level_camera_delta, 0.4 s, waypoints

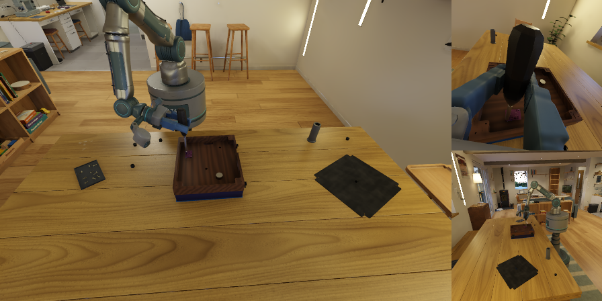R -154 501 692, 94 29 -18, -19 2 -98, 31. Base. Camera 1467, 1 67 75, 100 -2 0

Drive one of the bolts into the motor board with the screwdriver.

R499500502500500500469
